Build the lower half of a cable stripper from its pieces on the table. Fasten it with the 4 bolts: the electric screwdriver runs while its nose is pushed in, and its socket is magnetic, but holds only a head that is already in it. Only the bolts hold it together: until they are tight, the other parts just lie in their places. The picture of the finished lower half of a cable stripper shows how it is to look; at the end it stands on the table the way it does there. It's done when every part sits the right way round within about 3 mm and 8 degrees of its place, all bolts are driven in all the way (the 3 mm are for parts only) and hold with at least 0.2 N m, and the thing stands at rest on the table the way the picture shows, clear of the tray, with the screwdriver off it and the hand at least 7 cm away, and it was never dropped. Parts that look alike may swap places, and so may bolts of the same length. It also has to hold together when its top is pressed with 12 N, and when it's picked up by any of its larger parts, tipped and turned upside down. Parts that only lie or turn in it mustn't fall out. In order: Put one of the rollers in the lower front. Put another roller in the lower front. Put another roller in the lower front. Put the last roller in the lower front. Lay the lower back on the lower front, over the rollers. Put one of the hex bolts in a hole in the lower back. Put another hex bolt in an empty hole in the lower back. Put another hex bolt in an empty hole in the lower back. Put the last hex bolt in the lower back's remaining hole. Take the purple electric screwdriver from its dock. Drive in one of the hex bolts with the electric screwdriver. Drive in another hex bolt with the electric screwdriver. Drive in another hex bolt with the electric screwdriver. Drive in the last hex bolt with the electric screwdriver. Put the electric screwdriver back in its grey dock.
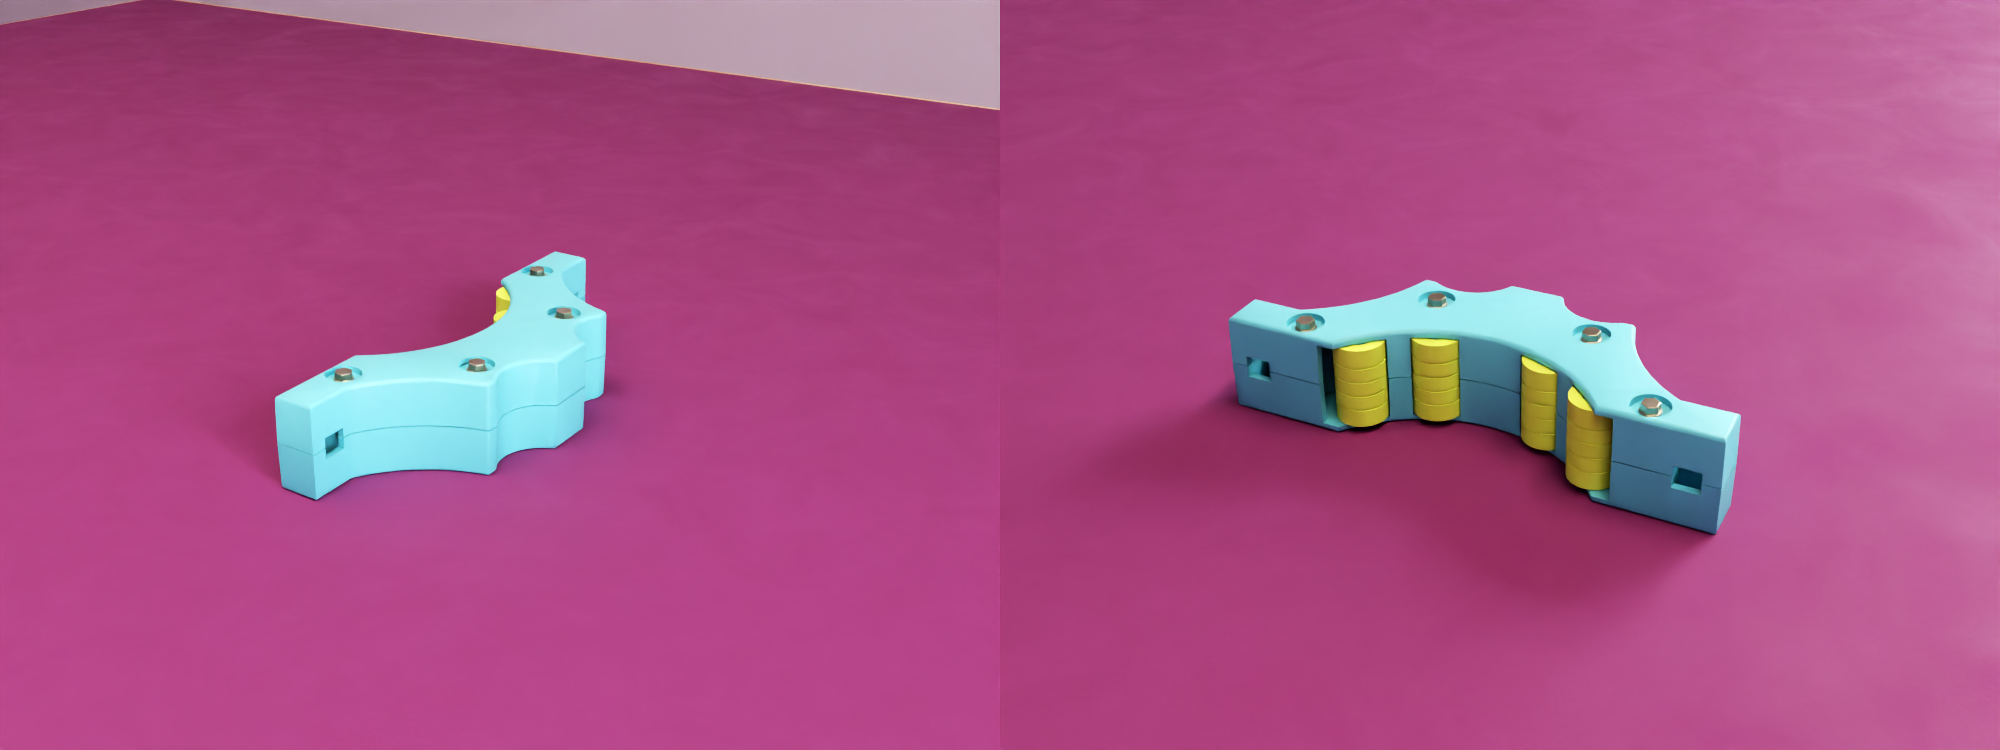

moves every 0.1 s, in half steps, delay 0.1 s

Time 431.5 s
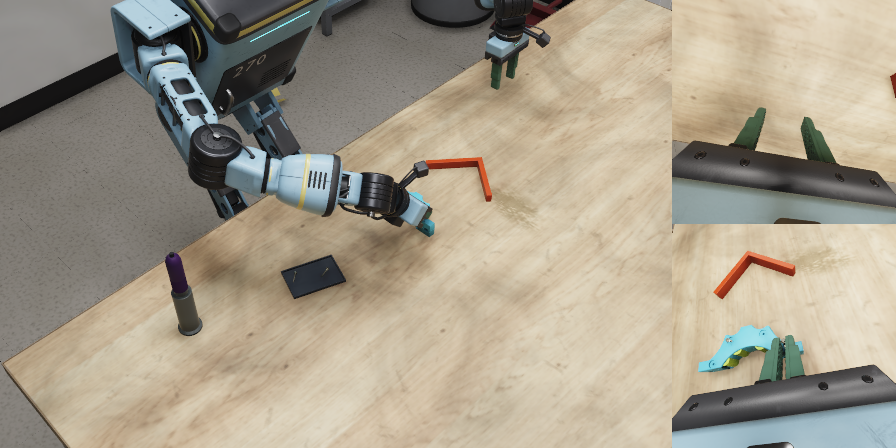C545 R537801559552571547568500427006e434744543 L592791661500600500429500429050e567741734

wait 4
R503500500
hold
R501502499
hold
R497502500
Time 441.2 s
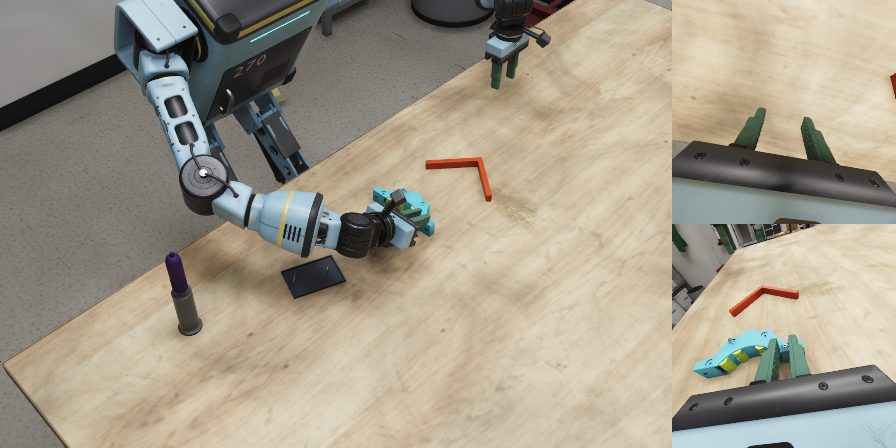C545 R536802559568539562568500427014e426764545 L592791661500600500429500429050e567741734

hold
hold
hold
hold
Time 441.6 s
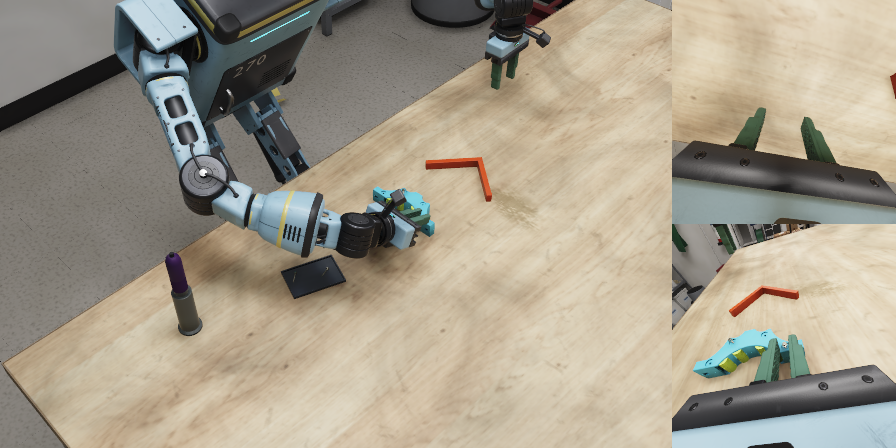C545 R536802559568539562568500427014e426764545 L592791661500600500429500429050e567741734

hold
hold
hold
hold
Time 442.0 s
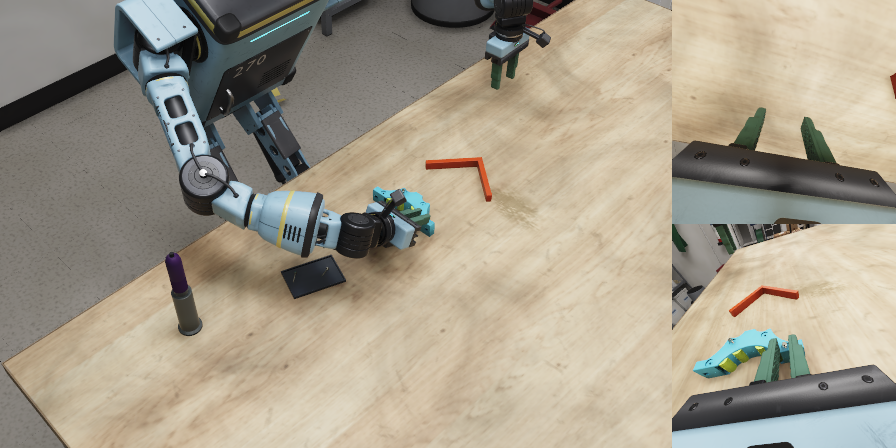C545 R536802559568539562568500427014e426764545 L592791661500600500429500429050e567741734

R500498500
R500496500
R500492500
R500486500
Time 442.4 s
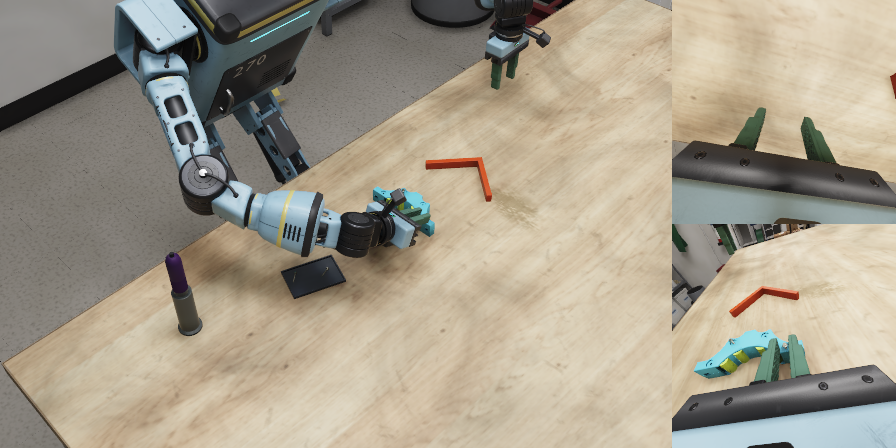C545 R536801559568539562568500427014e426764545 L592791661500600500429500429050e567741734

R496482499497500503500
R487480493491498508500
R476480487484496515506
R462488481476494524500
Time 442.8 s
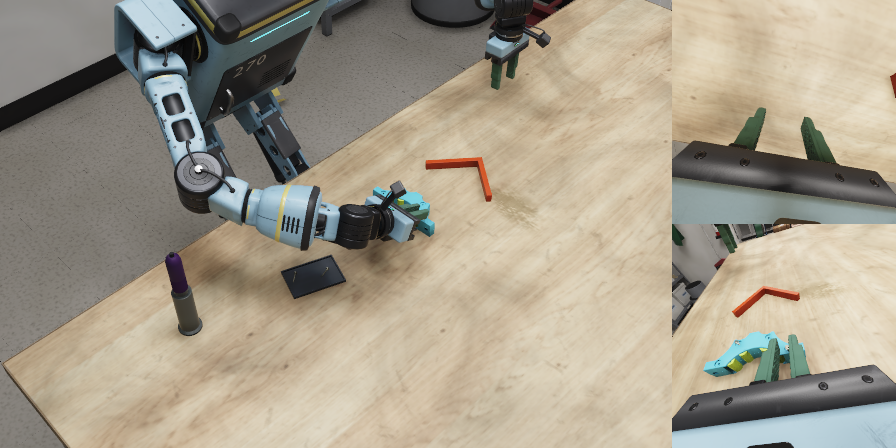C545 R534798558565545561569499427014e425761543 L592791661500600500429500429050e567741734

R449494474467492532500
R435500463460488539500
R424504454453488546500e494410483
R417508453449488548500
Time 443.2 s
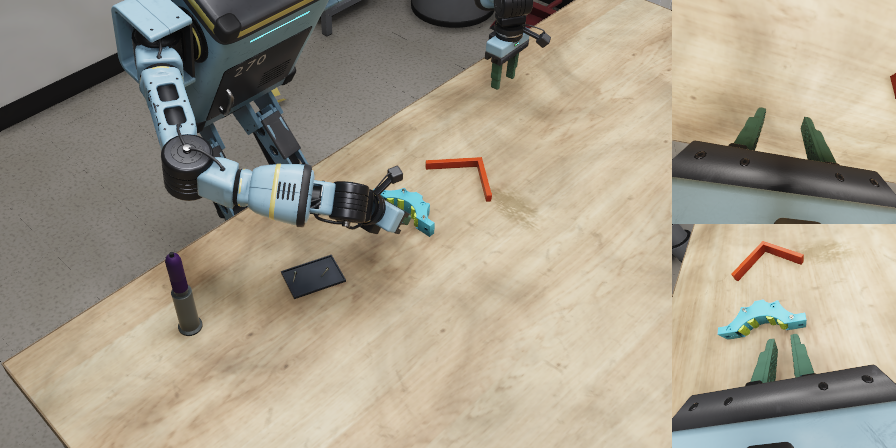C545 R521797551546574549574499433020e421746538 L592791661500600500429500429050e567741734

R413512448446488548500
R411516447444488546500
R410518445443488545500e504440504
R414520447447488541500
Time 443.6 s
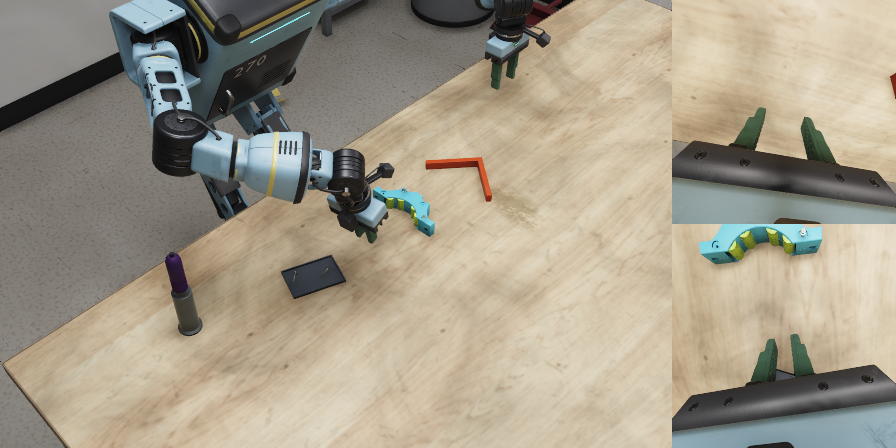C545 R502800540512598515579499439020e420730537 L592791661500600500429500429050e567741734

R421522451452488536500
R432526463462490529500e506480503
R449518474470492521500
R465514484480496514500
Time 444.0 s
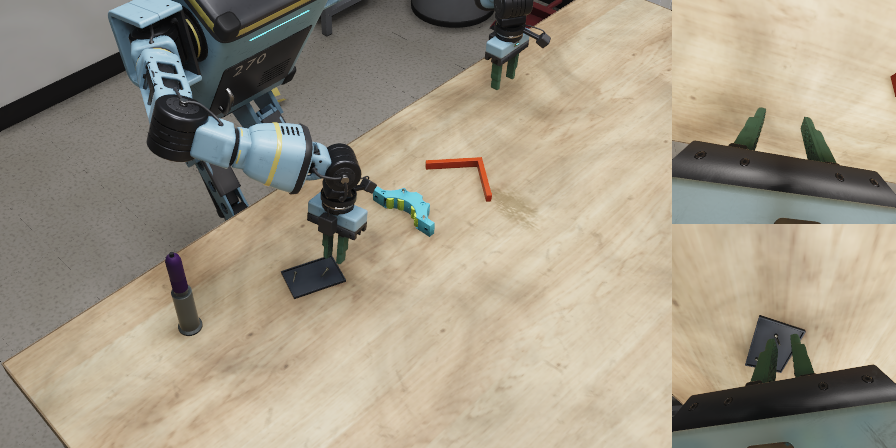C545 R485805529487597480584500446020e421722537 L592791661500600500429500429050e567741734

R482510490490498507500
R490508496
R497504500499500501500
hold
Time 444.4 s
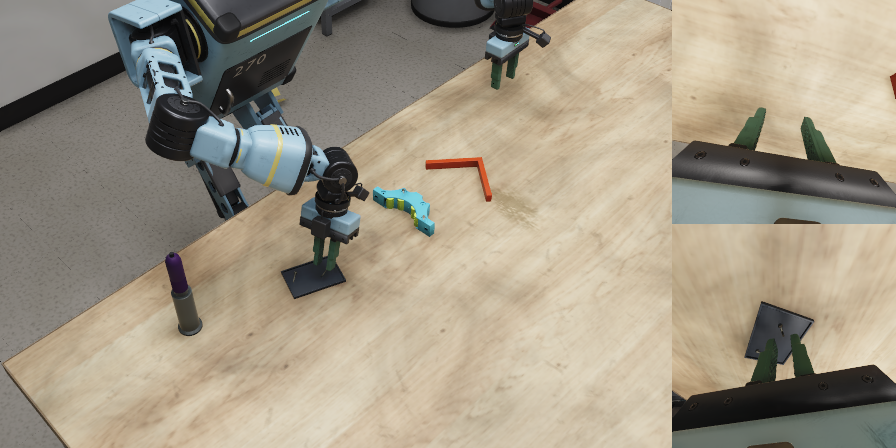C545 R482806528484596475585500447020e421722537 L592791661500600500429500429050e567741734

hold
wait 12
R500500500500500500491
hold
R500502500
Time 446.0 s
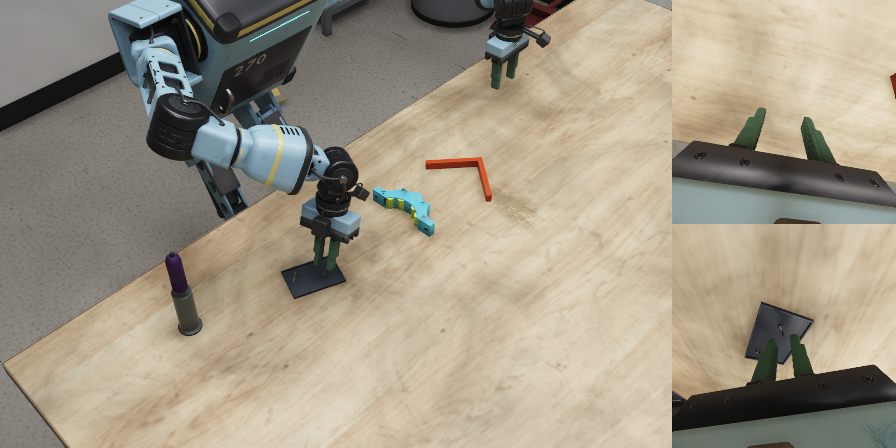C545 R482806528484596475585500447012e421722537 L592791661500600500429500429050e567741734

R499506501
R500508503
R501508504
R503506506
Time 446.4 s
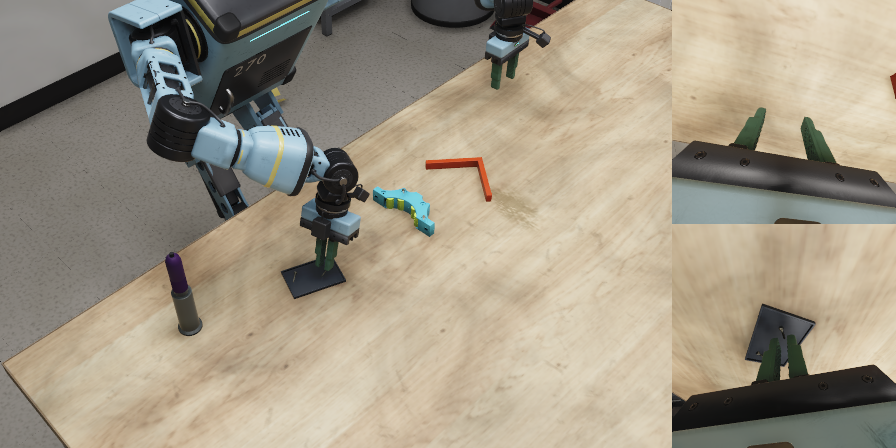C545 R482808529484595475585500447011e421723537 L592791661500600500429500429050e567741734

R503508506
R503510506
R501510504
R501510504500502500500
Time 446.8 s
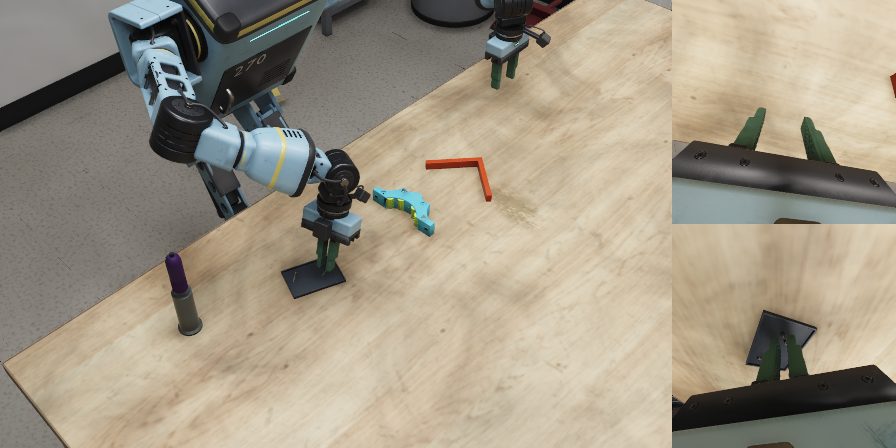C545 R483809530484595475585500447011e422723538 L592791661500600500429500429050e567741734

R500510503
R501508501
R501504499
R501504499
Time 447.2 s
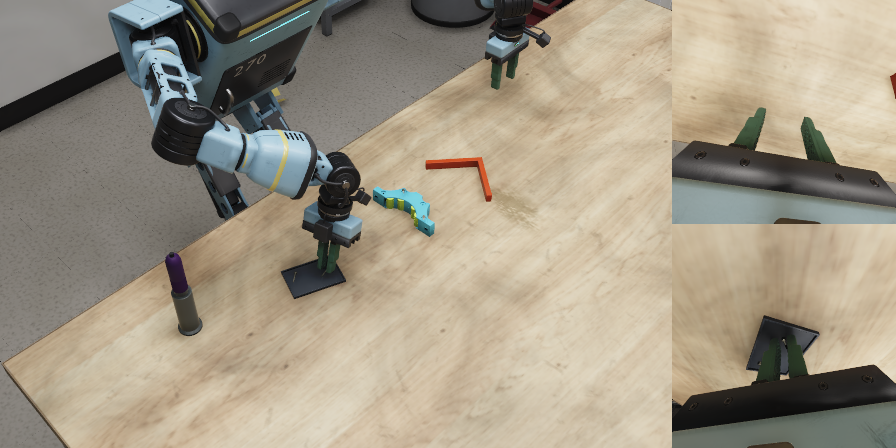C545 R483811530484595475584500446011e423725538 L592791661500600500429500429050e567741734

R499504499
R499504499
R499504499
R500504500
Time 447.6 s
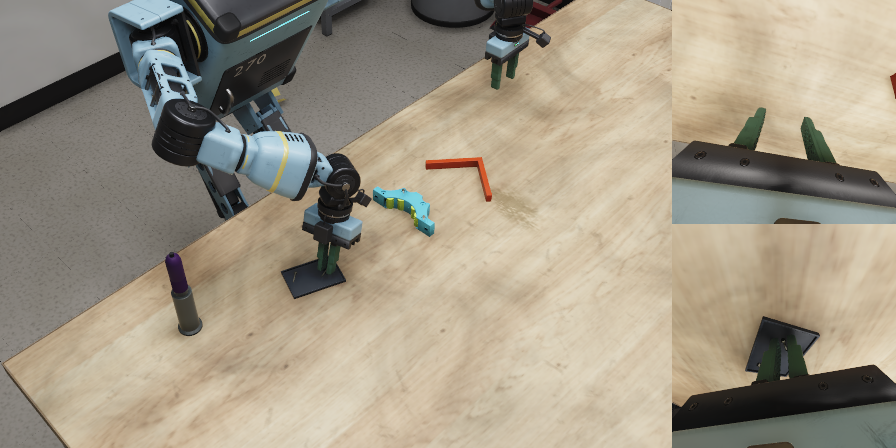C545 R483812530484595475584500446011e423725538 L592791661500600500429500429050e567741734

R500500500
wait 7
R500500500500500500489
hold
hold
hold
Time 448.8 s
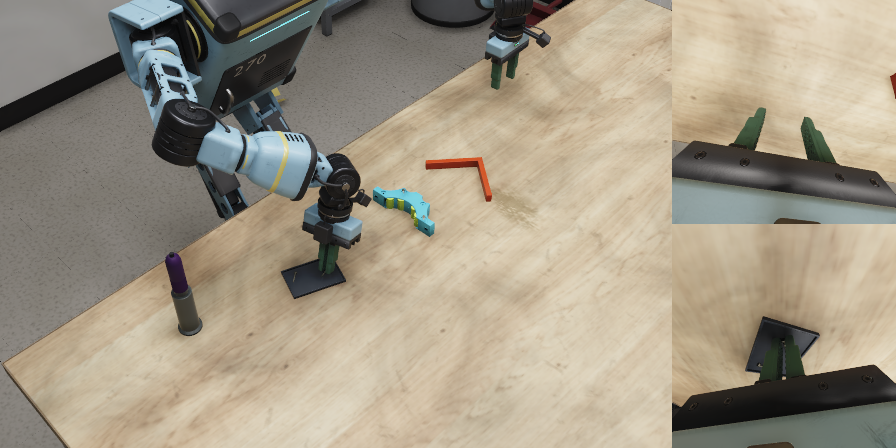C545 R483812530484595475584500446006e423725538 L592791661500600500429500429050e567741734

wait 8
R500496500
R500492500
R499486499
R503480500504500499500
R511474506509500494500
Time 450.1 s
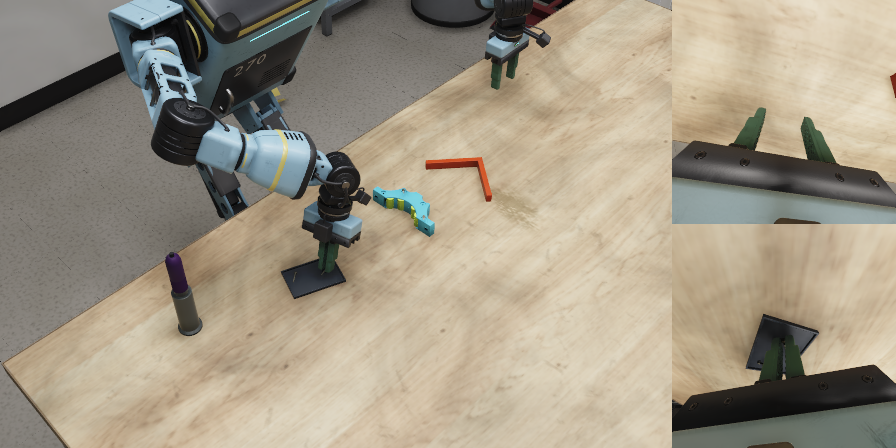C545 R483810530484596475584500446006e422724537 L592791661500600500429500429050e567741734

R521470513514500492500
R534470526521500487500
R548472537530500482500
R565476549538500476500e503512500
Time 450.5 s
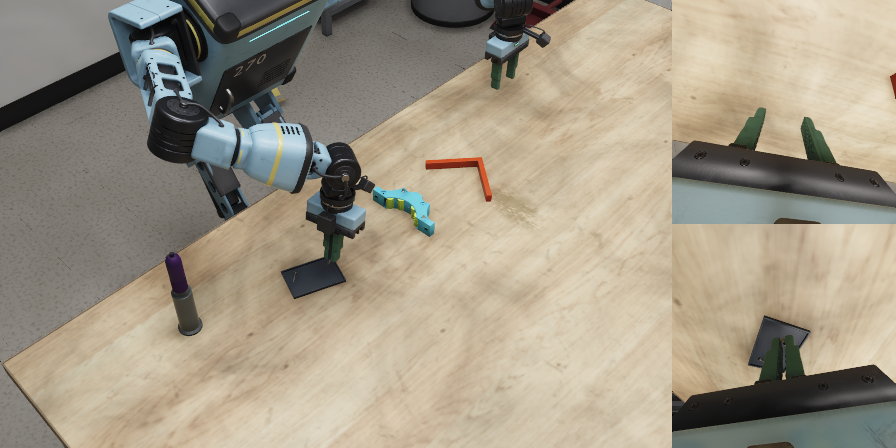C545 R489803534492599488584500446006e421724537 L592791661500600500429500429050e567741734

R579480557543500472500
R587482563548500469500
R590482566550500468500
R589480564550500468500e527548510
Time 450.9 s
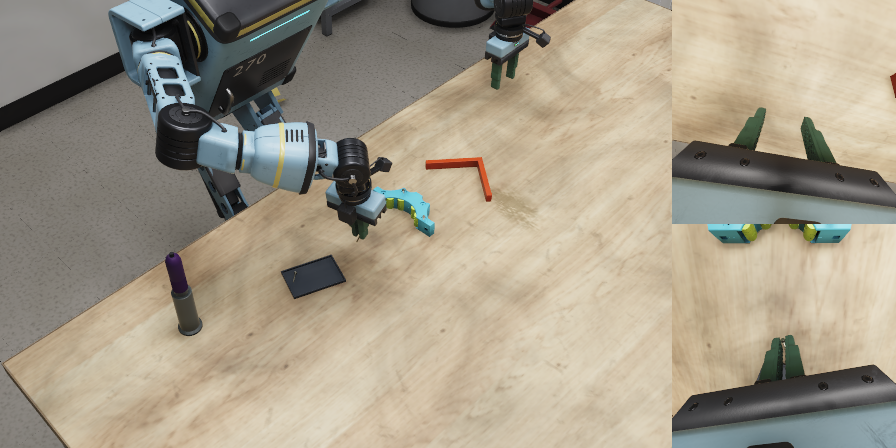C545 R506799547513597522584501446006e425731538 L592791661500600500429500429050e567741734

R584484563548500469500
R580492559545500472500
R572502553540502475500
R562504543531502480500
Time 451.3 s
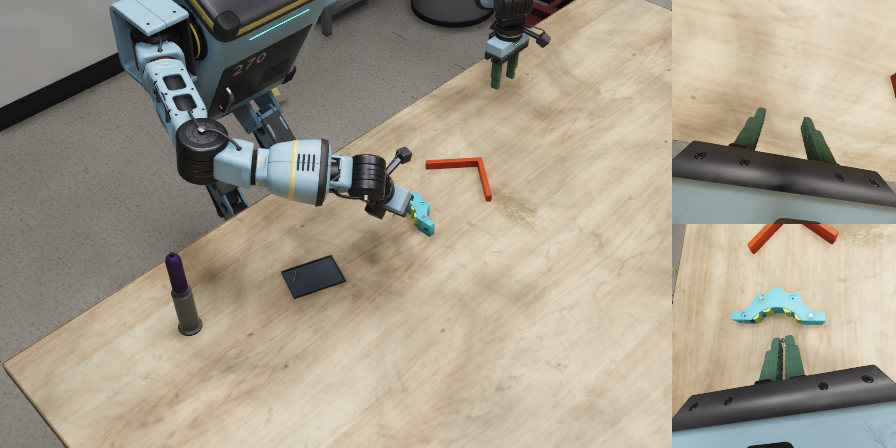C545 R525796560532578553585502447006e432744542 L592791661500600500429500429050e567740734

R548506532523500486500
R532508521514500489500e521520513
R518508513
R506502506501500499500
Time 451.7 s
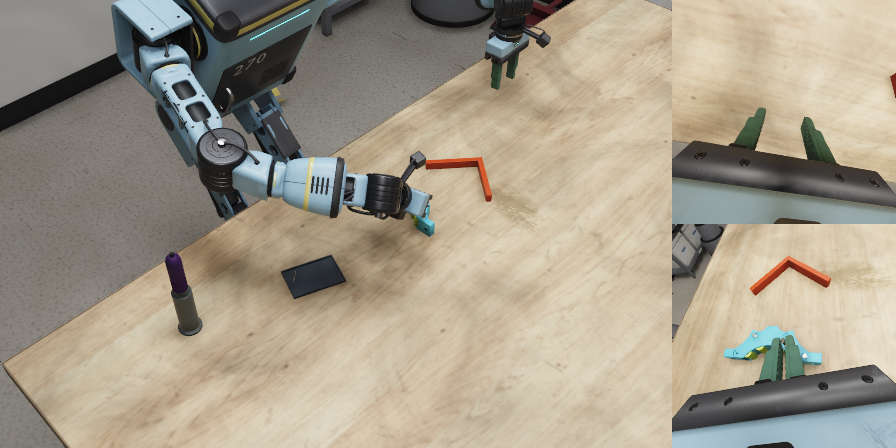C545 R534797566539566564585501447006e437749545 L592791661500600500429500429050e567741734

hold
hold
R500502500
hold
hold
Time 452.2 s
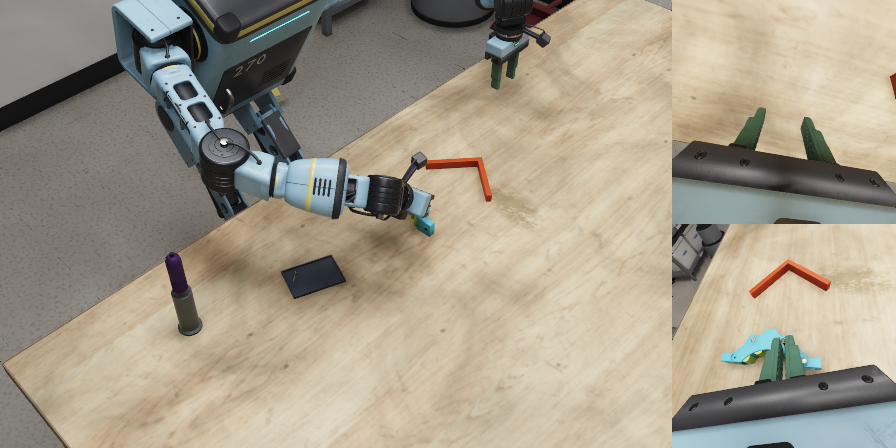C545 R534797567540565564585501447006e438749546 L592791661500600500429500429050e567741734

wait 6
R501502501
R504504504497500503500
R504504507493500504500
R506504509493500504500
R504506510494500503500
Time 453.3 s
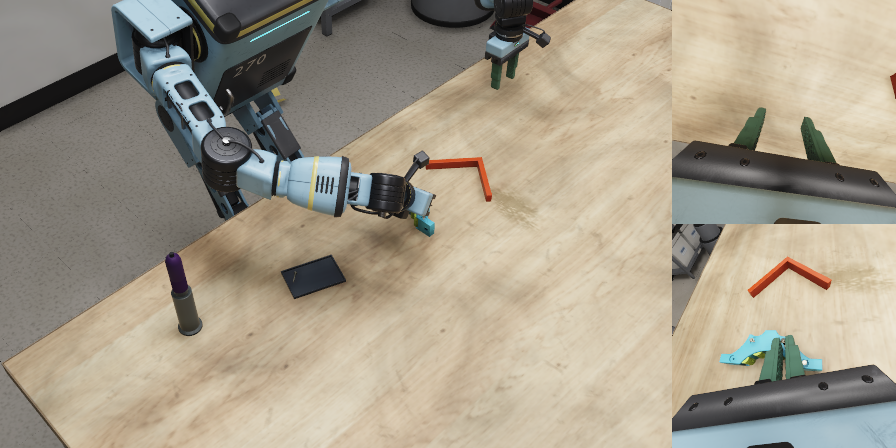C545 R535798568538568562585501447006e439748546 L592791661500600500429500429050e567741734

R506506509494500503500
R506504506494500503500
R506504506
R504506507
